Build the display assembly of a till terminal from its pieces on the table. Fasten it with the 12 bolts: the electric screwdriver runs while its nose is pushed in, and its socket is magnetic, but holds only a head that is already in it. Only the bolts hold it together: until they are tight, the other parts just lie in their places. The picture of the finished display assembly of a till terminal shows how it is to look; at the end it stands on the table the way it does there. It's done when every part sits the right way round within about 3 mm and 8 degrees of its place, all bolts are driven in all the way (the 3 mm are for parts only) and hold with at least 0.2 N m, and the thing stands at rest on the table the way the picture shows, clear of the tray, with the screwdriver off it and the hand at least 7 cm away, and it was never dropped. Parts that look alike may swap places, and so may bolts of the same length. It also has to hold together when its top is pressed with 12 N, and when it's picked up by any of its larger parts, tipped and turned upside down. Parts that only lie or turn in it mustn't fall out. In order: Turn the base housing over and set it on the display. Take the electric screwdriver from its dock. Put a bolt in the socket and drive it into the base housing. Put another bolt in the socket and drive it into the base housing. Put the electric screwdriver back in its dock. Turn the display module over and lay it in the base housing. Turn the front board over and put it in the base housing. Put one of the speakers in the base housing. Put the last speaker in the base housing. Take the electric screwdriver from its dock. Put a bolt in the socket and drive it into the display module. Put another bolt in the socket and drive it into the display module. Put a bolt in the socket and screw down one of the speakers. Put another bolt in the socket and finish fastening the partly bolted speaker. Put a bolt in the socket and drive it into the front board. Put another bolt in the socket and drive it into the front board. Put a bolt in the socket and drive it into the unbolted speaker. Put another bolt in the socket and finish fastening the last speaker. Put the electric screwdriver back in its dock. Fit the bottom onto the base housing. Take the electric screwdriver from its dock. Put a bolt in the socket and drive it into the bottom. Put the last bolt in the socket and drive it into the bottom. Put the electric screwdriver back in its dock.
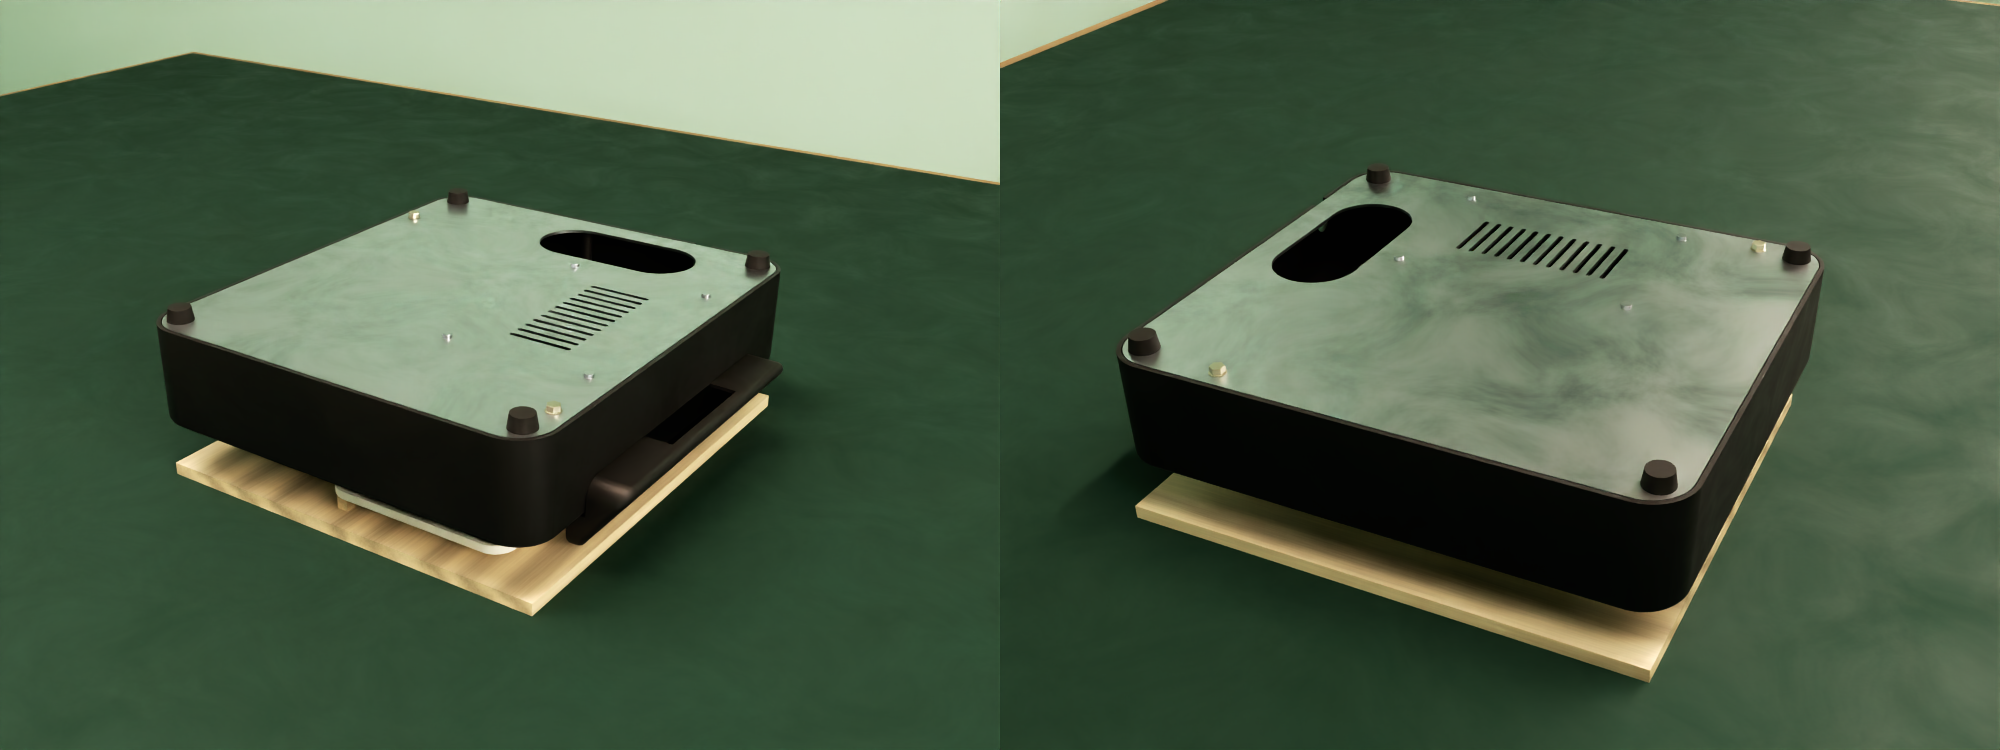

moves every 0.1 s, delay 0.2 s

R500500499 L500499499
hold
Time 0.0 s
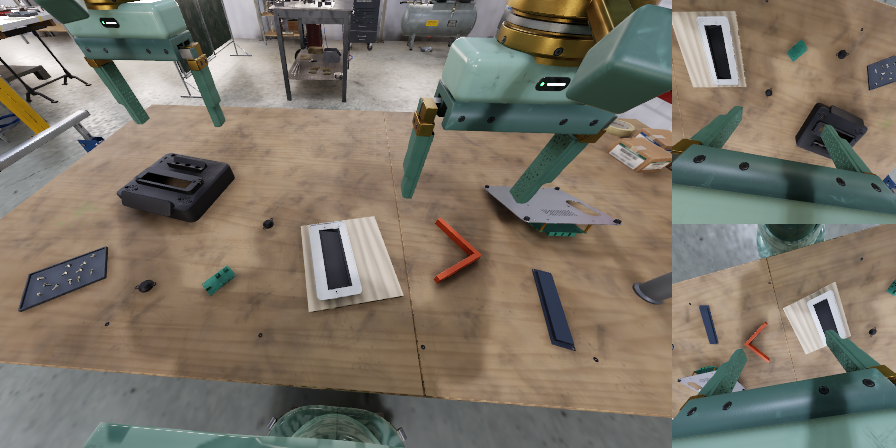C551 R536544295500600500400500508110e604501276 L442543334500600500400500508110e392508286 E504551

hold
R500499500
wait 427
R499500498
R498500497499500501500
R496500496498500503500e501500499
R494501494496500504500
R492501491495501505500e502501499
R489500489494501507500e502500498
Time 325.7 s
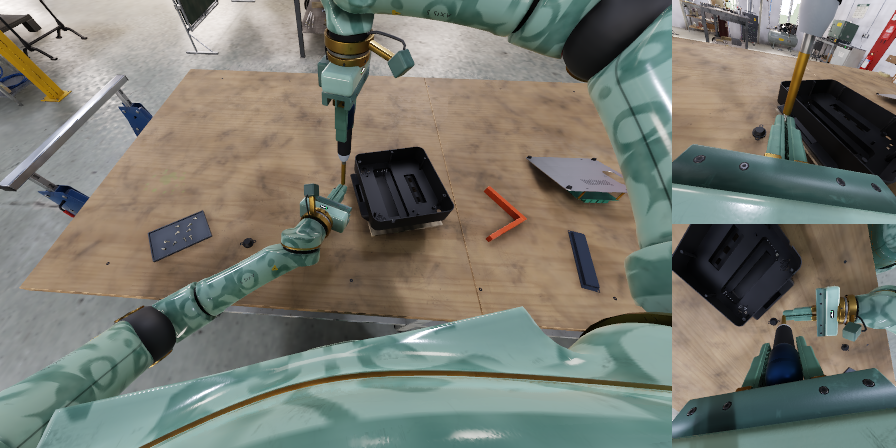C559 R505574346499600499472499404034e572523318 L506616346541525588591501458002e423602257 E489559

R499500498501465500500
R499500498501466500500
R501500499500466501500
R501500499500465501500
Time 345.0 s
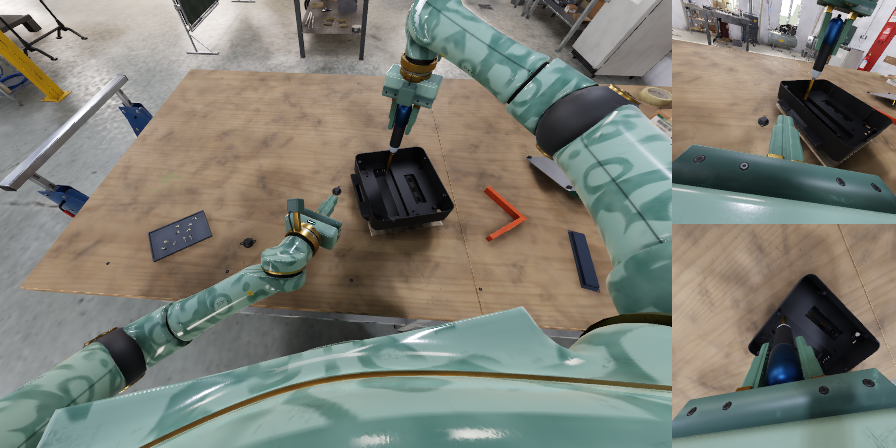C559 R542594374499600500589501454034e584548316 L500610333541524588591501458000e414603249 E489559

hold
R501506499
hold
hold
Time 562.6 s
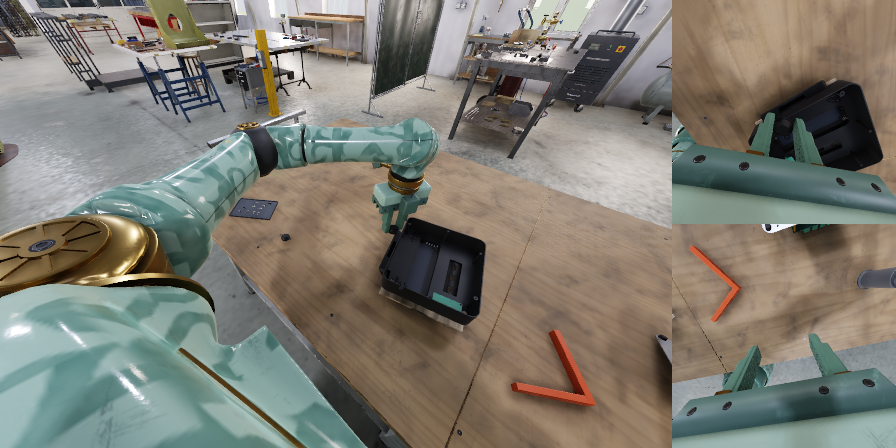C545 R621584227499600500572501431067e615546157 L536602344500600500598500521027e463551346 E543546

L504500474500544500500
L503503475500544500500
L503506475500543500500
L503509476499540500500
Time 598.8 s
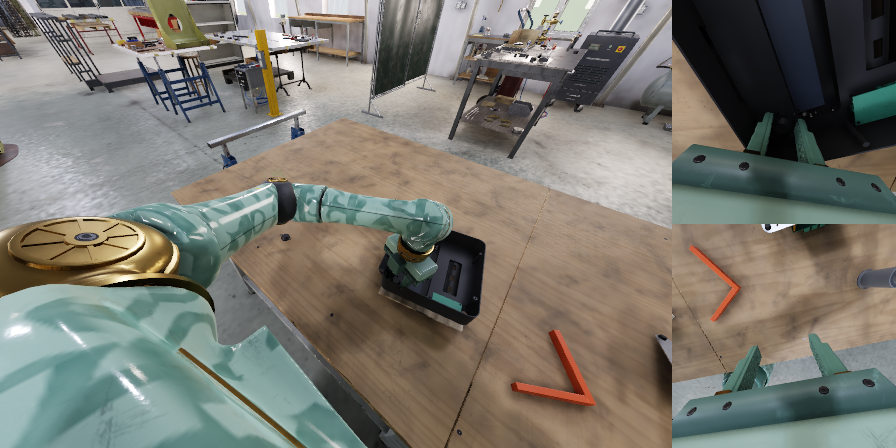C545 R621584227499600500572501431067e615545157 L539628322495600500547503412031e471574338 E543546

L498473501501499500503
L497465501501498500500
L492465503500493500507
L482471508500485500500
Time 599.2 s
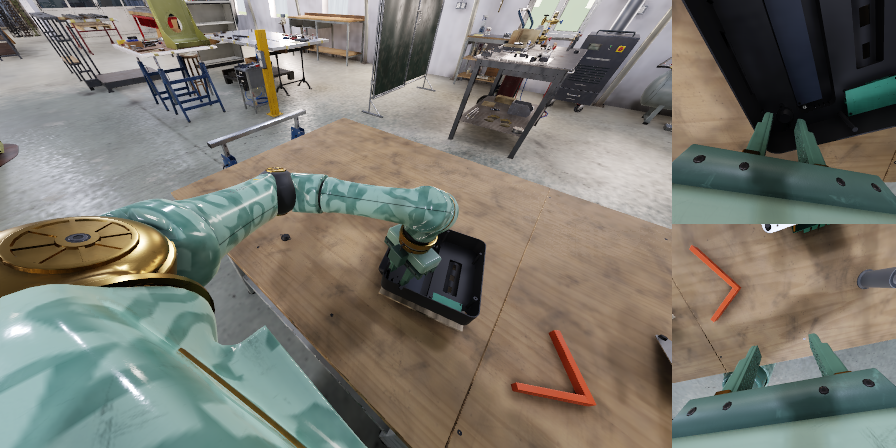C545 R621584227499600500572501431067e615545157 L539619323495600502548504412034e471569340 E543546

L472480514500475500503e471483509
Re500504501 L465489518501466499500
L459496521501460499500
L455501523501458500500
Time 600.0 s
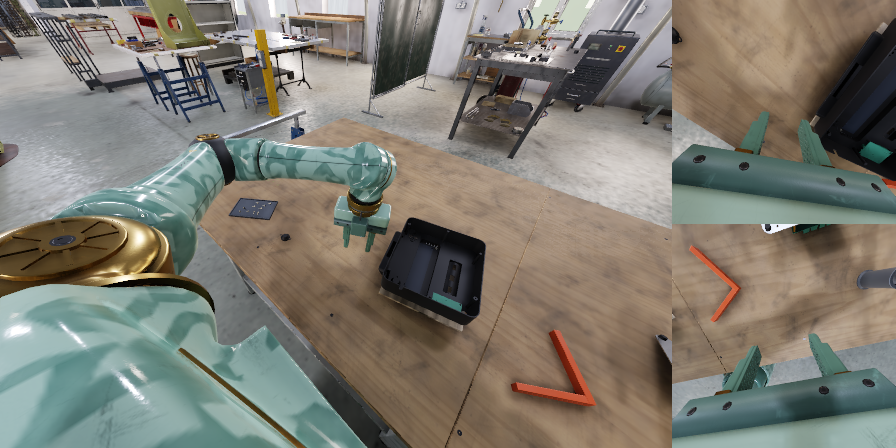C545 R621584227499600500572500431067e615546157 L511609337497600501598503482042e444555345 E543546

L453503521501457500500
L453503522500457500500
L453503522500457500500
L454503522501458500500
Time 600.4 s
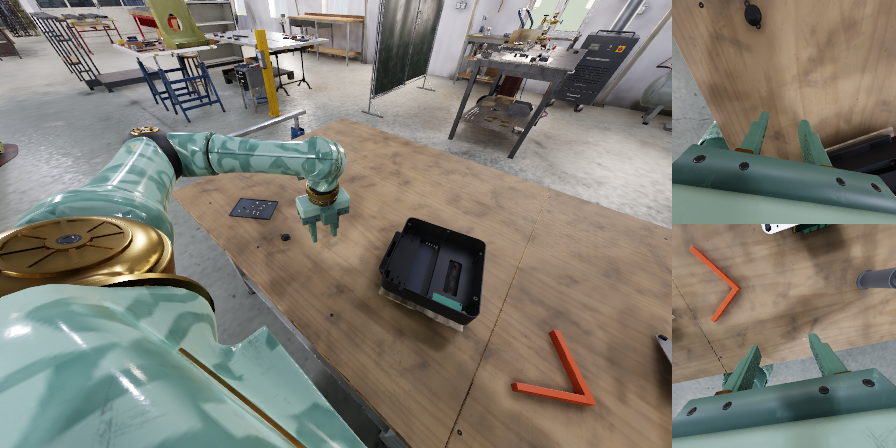C545 R621584227499600500572500431067e615546157 L491610346498600500589502545042e422550340 E543546

L454502522501458500500
L453502521500457499500
L455501519500459499500
L459501517500464500500
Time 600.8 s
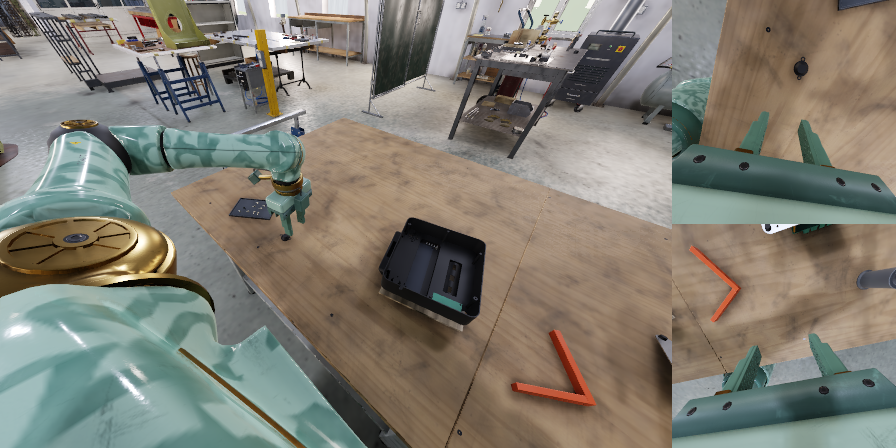C545 R621584227499600500572500431067e615546157 L471611356499600500545501589042e407544331 E543546

L467501515500471500500
L478501510500480500500
L488501506500489500500
hold
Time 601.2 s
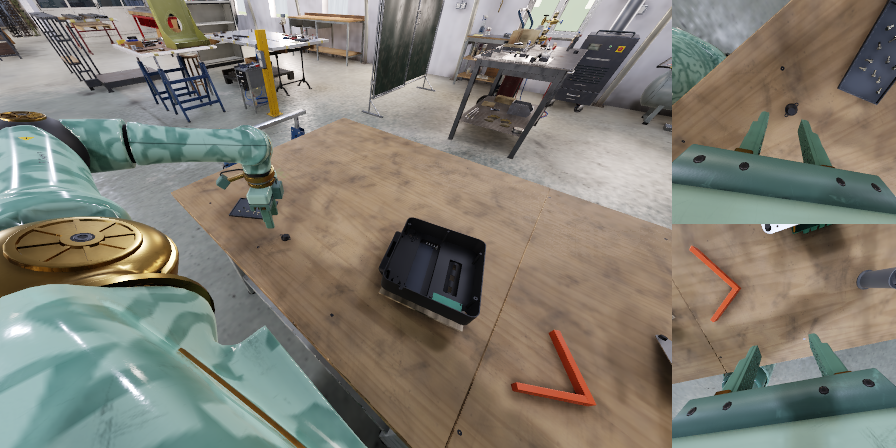C545 R621584227500600500572500431067e615546157 L455612363500600499497501600042e398538324 E543546

hold
L500499499
hold
hold
hold
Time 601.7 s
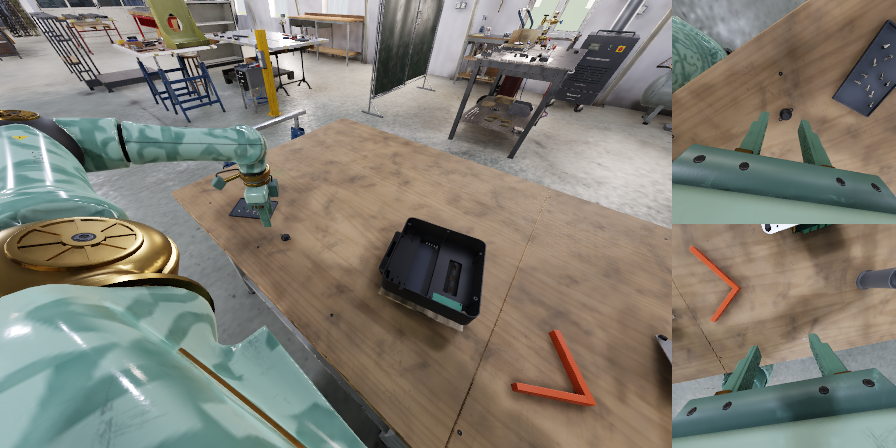C545 R621584227500600500572500431067e615546157 L453612363500600499491501600042e397537322 E543546

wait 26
L501502500
L504507501
L508515503
L510525505501500500500
L510533506
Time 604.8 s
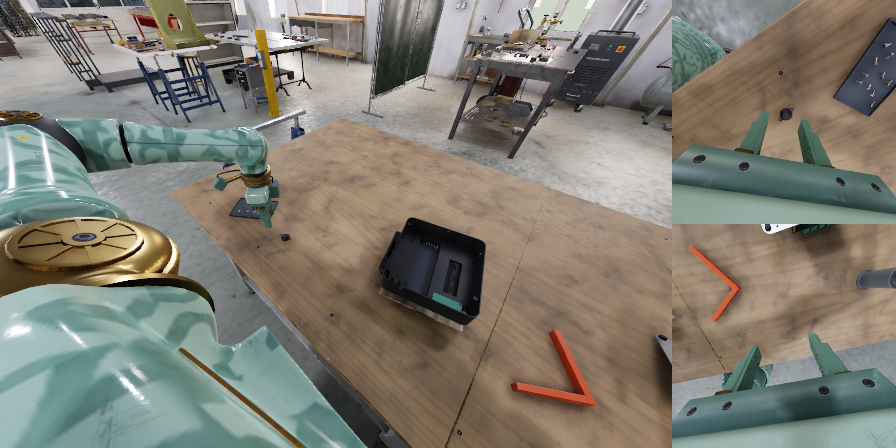C545 R621584227500600500572500431067e615546157 L454614364500600499491501600042e398538323 E543546

L509537505
L507534503
L503528502
L500519501
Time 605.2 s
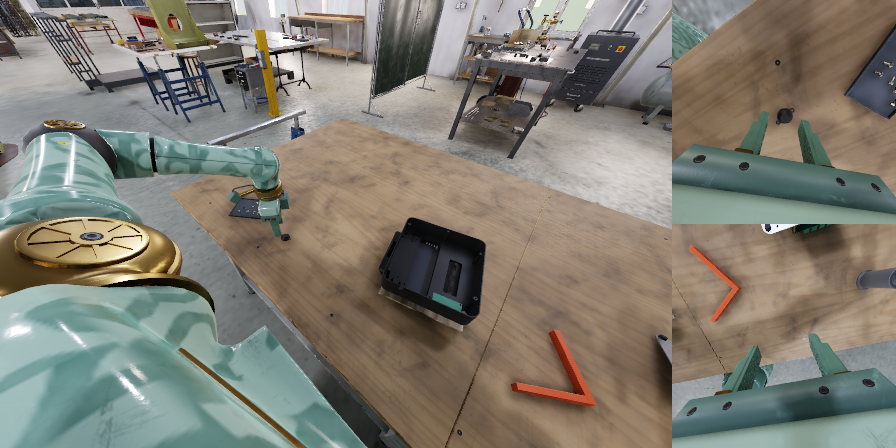C545 R621584227500600500572500431067e615546157 L458627366500600500491500600042e403543328 E543546

L500511500
L500504500
hold
hold
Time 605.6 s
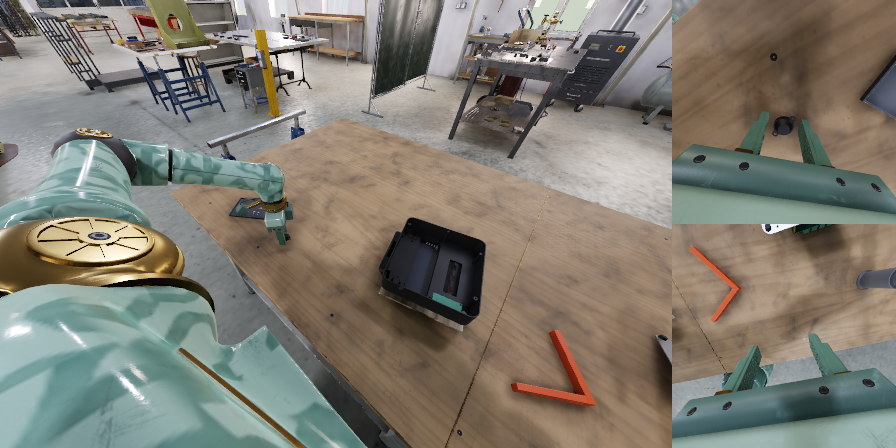C545 R621584227500600500572500431067e615546157 L459636367500600500491500600042e406547330 E543546

hold
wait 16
L500500499500500501460
L500500499500500501460
L500500500500500500463
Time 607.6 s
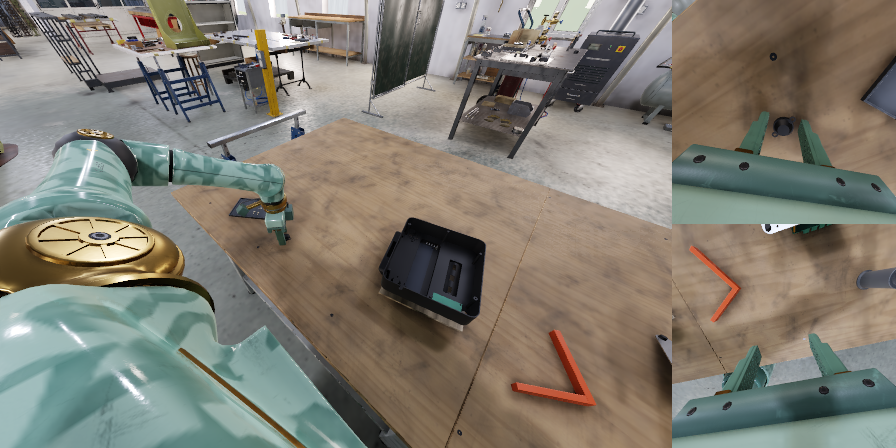C545 R621584227500600500572500431067e615546157 L459636367500600500491500600042e406547330 E543546

hold
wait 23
L500498500
L499495500
L500487501
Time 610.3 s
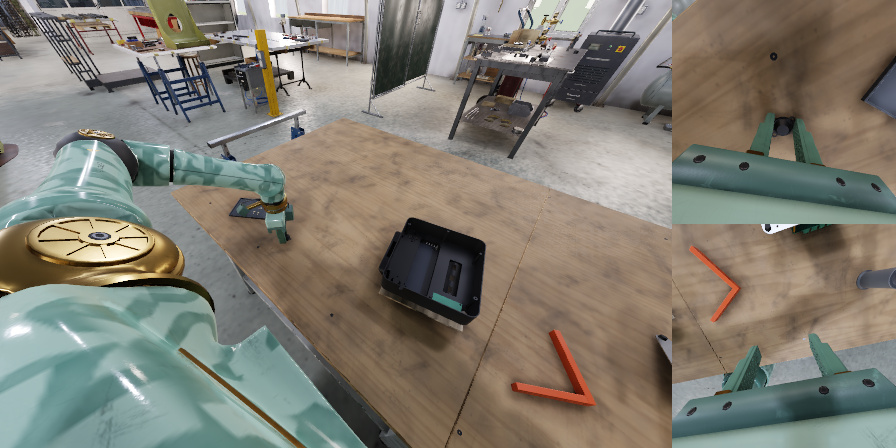C545 R621584227500600500572500431067e615546157 L459636367500600500491500600027e406547331 E543546

L500477501
L505469501500499500500
L511466499500496500500
L521470498500491500500
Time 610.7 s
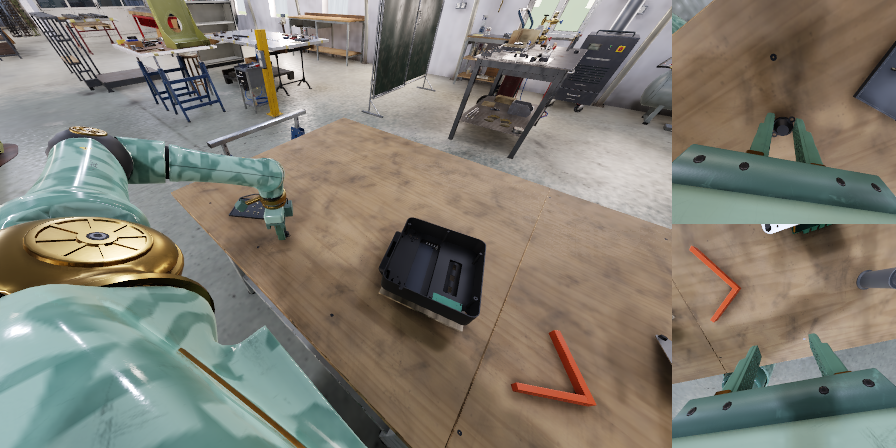C545 R621584227500600500572500431067e615546157 L459631367500600500491500600027e405545330 E543546

L531477497499487500500
L540484496499483500500e523508516
L545490496500480500500
L549492496500478500500
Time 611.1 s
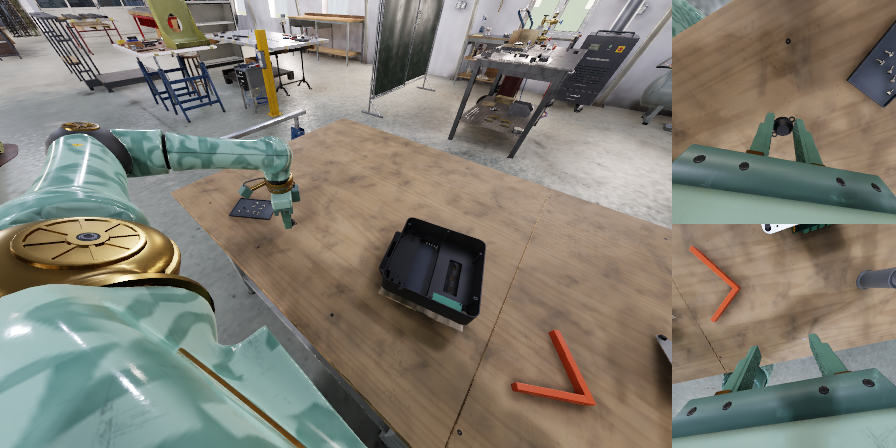C545 R621584227500600500572500431067e615546157 L468618366500600500479500598027e407545331 E543546

L552492495500478500500
L552491496500478500500e540506519
L551492497500478499500
L549492498500478499500
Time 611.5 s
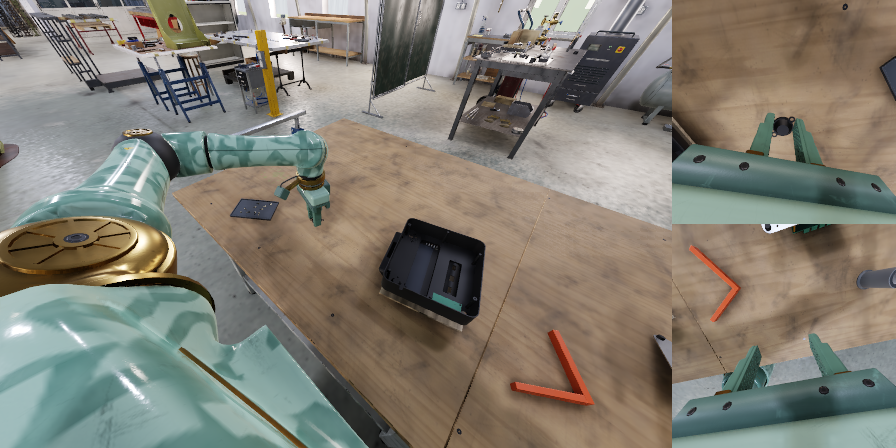C545 R622585227500600500572500431067e615547157 L489615365499600500450500587027e422551340 E543546

L548493496500478499500
L548493494501478500500
L548494494501478500500
L549493495500478499500
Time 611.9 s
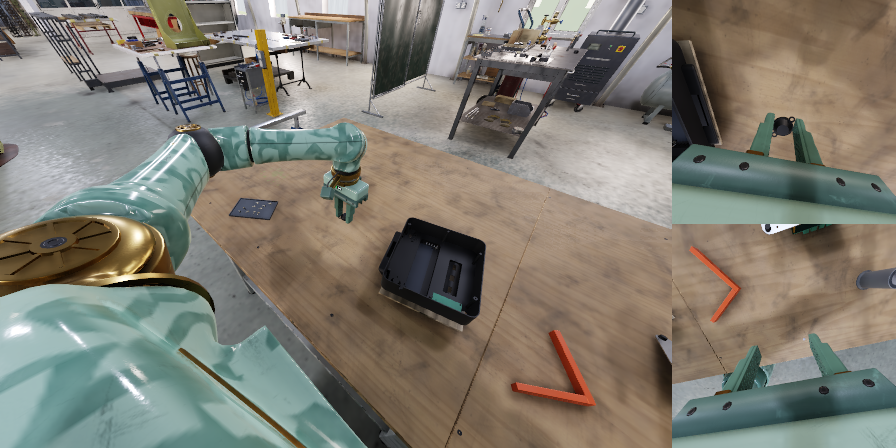C545 R621584227500600500572500431067e615546157 L510611363500600499425501566027e440551345 E543546

L550492495500478499500
L551491495500478499500
L550491496500478499500
L547493497501478500500
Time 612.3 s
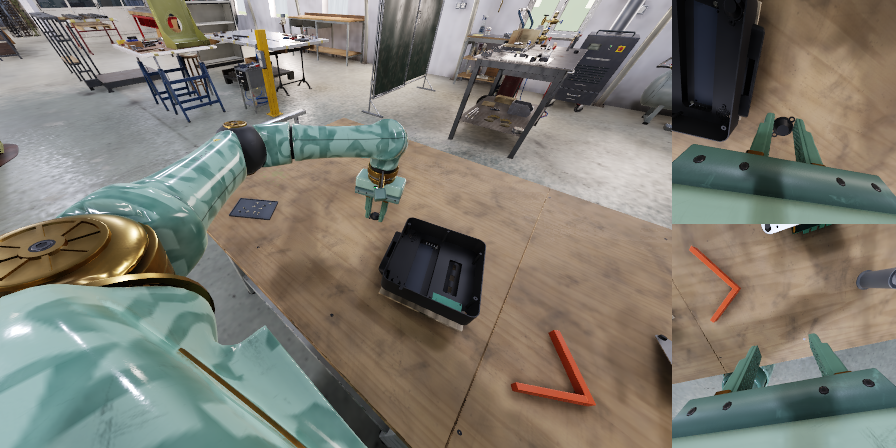C545 R621584227500600500572500431067e615547157 L531609361500600499408500539027e460550347 E543546

L545496497501479500500
L538501498501483499500
L529507498500488499500
L517511499500492499500
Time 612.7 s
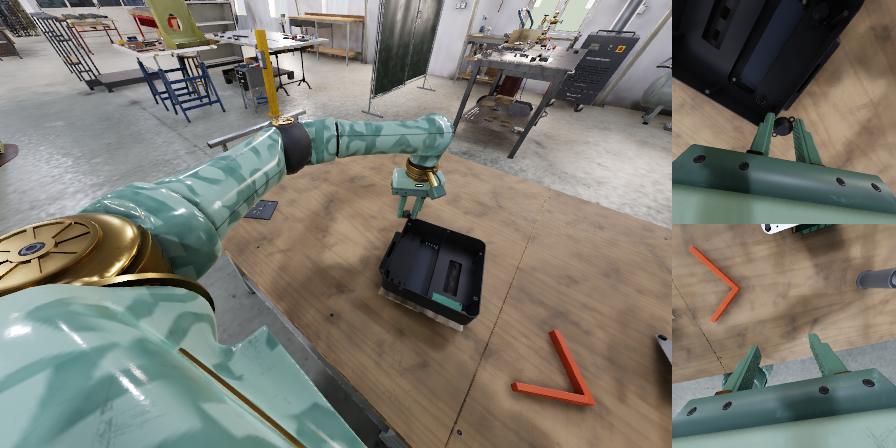C545 R621584227500600500572500431067e615547157 L551606359499600499400499507027e481547343 E543546

L508511500
L502508500
hold
hold
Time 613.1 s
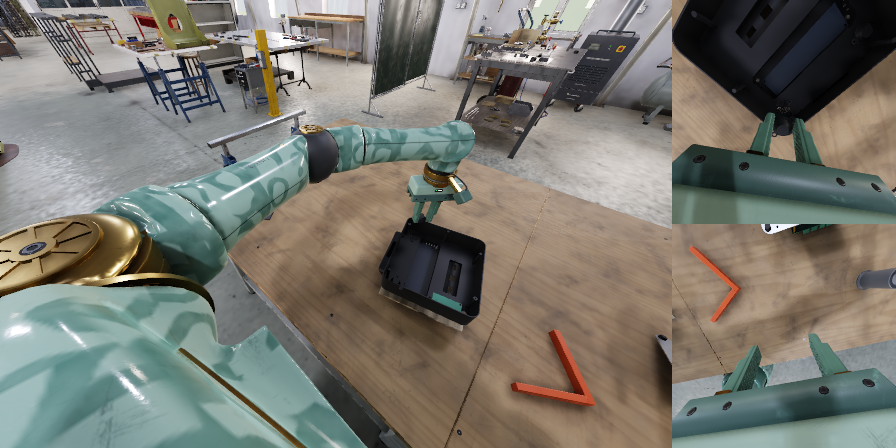C545 R621585227500600500572500431067e615547157 L560610359500600499400500494027e491549338 E543546

hold
L499500500
hold
hold
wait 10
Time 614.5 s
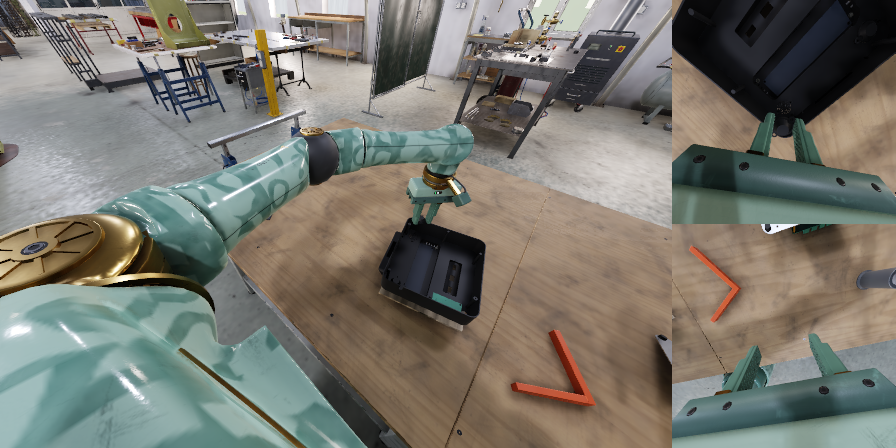C545 R621584227500600500572500431067e615547157 L560611359500600499400500495027e491550338 E543546

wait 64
L499500500
L499505500
L499511500500499501500
L498520500
L498527500499500500500
L499527499499500500500
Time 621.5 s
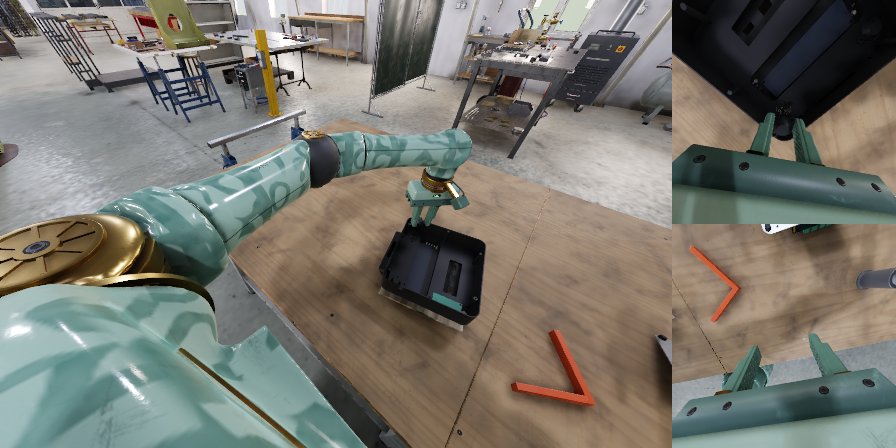C545 R621584227500600500572500431067e615547157 L560614359500600499400499494027e491551338 E543546

L500523499
L500515499
L499507499
L499502499
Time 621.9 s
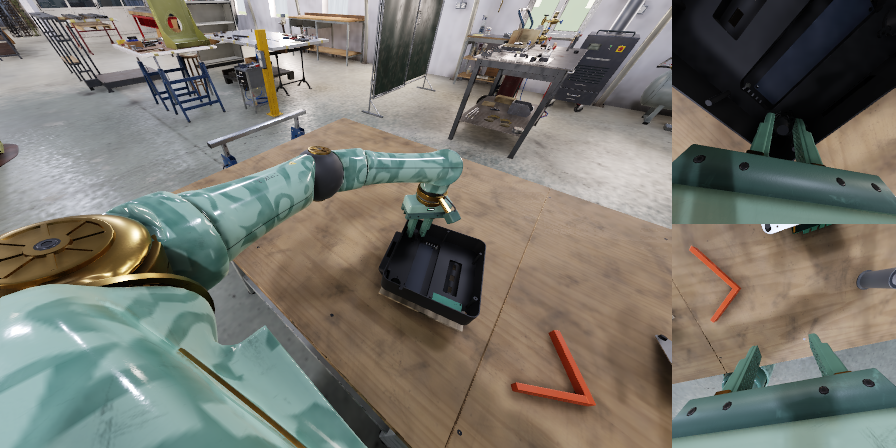C545 R621584227500600500572500431067e615547157 L559625359499600498400499494027e493557336 E543546

hold
hold
hold
hold
hold
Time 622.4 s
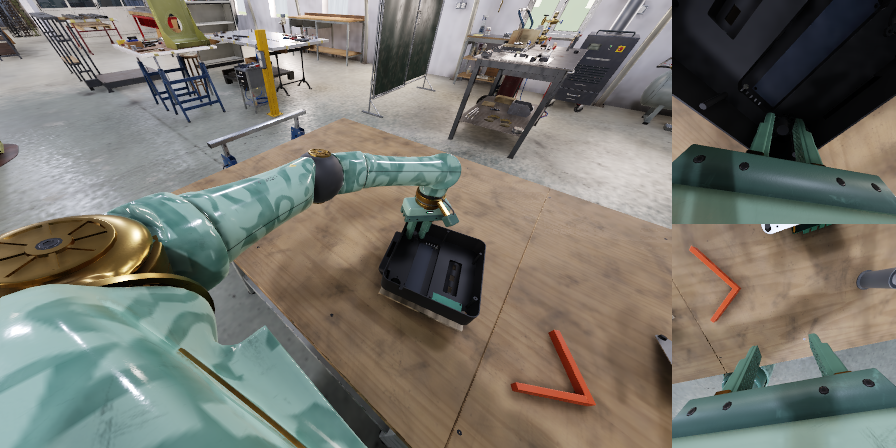C545 R621584227500600500572500431067e615547157 L559626359499600498400499494027e493558335 E543546

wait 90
L500500500500500500509
L500501500
L500502499
L499502499
L499502499
hold
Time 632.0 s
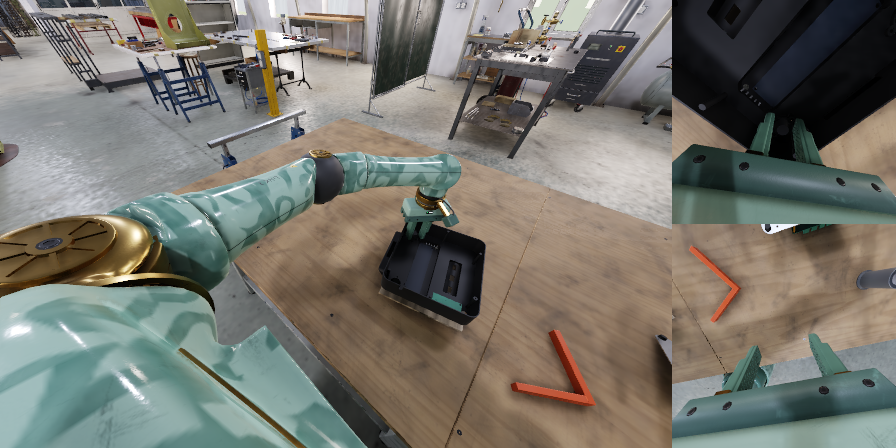C545 R621584227500600500572500431067e615547157 L560627359499600498400499494027e493558335 E543546

L500501500
hold
L500500500500500500509
L500500501
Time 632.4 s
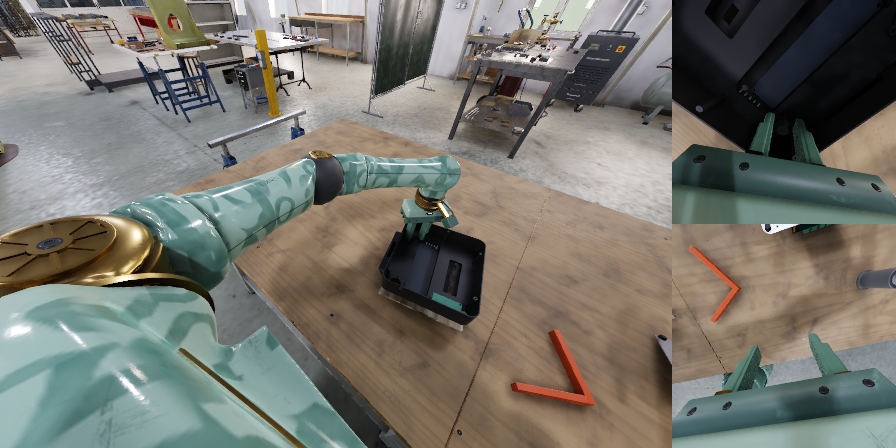C545 R621584227500600500572500431067e615547157 L559627359499600498400499494028e493558335 E543546

hold
L501501501
L501501502
hold
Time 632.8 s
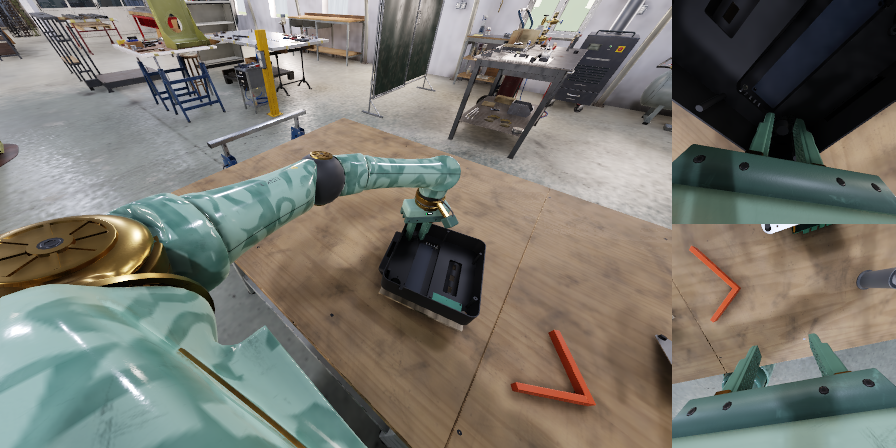C545 R621585227500600500572500431067e615547157 L560627359499600498400499494028e493559335 E543546

L499500502
hold
hold
hold
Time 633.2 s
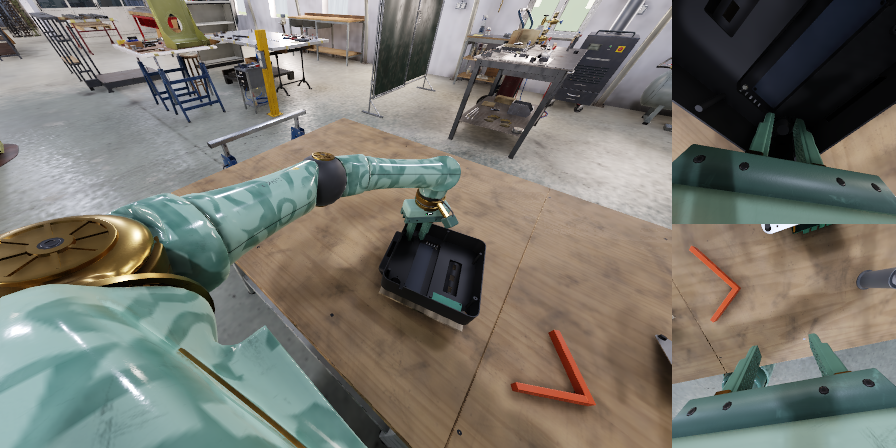C545 R621584227500600500572500431067e615547157 L560628359499600498400499494028e494559335 E543546

L500500501
hold
L501501500
hold
L502500499
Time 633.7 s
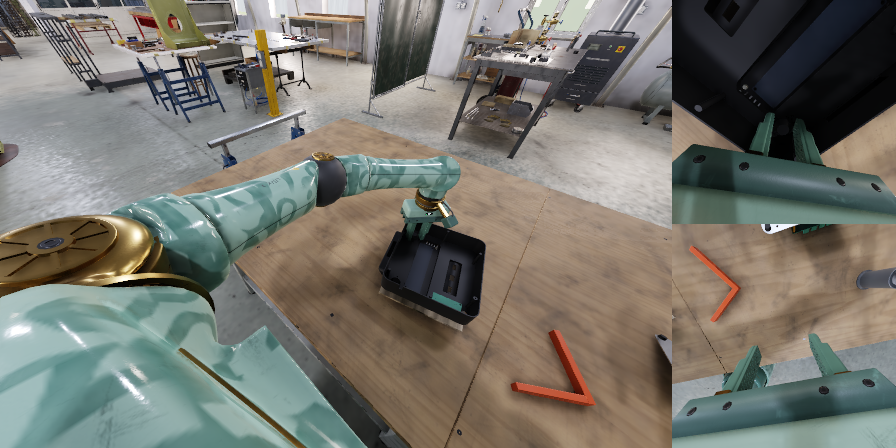C545 R621584227500600500572500431067e615547157 L560628359499600498400499494028e494559334 E543546

hold
L501500499
L500500500
L499500501
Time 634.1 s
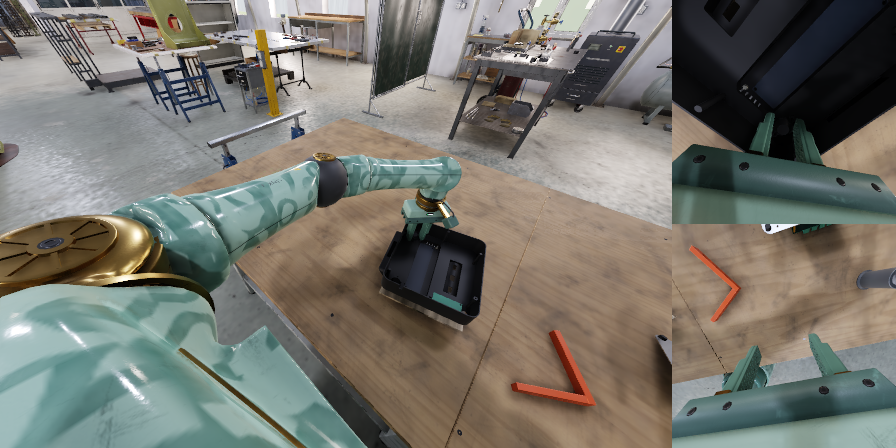C545 R621584227500600500572500431067e615547157 L560628359499600498400499494028e495559334 E543546

hold
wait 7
L500500500501500500514
L500500500501500500503
L500500500500500499500
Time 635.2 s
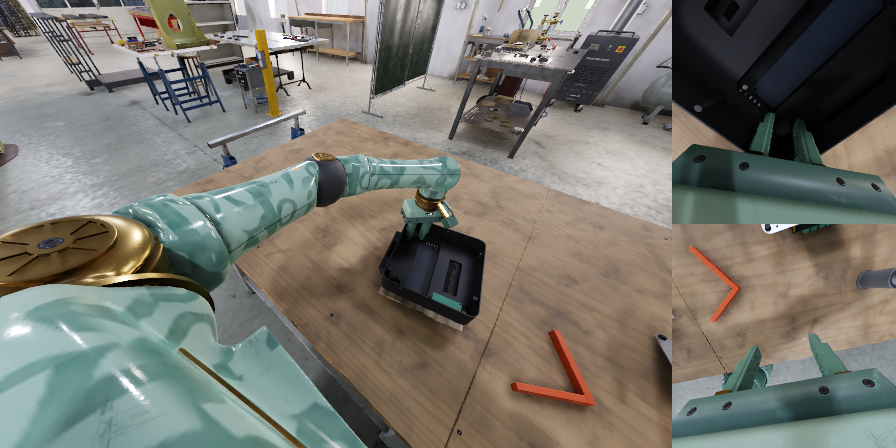C545 R621584227500600500572500431067e615547157 L560628359499600498400499494028e494559334 E543546

hold
hold
hold
hold
